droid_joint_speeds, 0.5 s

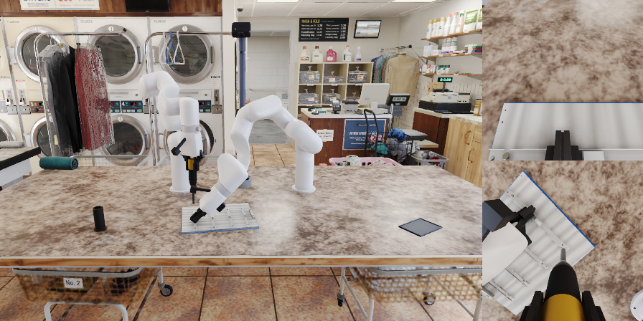R joints 47 -31 -24 143 -13 66 67, 365 -218 228, -1 1 -100, -57 -82 0, 35. L joints -102 -47 145 102 108 40 -113, 474 -194 36, 12 -70 -71, -99 -16 0, 0. Camera 1715 -6 627, -96 0 -27, 0 100 0

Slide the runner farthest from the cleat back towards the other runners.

[-0.01, 0.02, -0.02, 0.07, 0.00, -0.10, -0.01, 1.00, 0.00, 0.00, 0.00, 0.00, 0.00, 0.00, 0.00, 1.00]
